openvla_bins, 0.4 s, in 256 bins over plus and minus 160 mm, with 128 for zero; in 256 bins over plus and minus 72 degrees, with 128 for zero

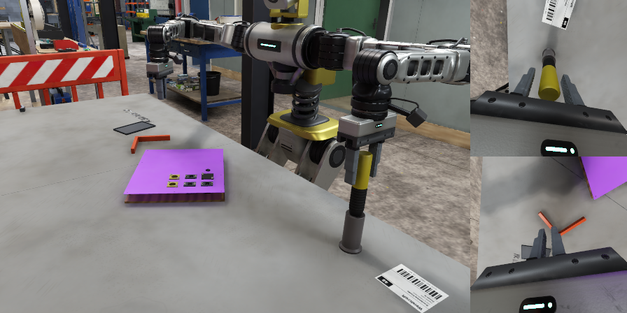R -263 -221 1291, -1 92 39, -29 37 -88, 12. L 251 35 712, 1 93 37, -84 21 -50, 52. Base. Camera 485, 0 -92 -39

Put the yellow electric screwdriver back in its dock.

128 128 128 128 128 128 28 128 81 118 128 128 128 121 128 128 128
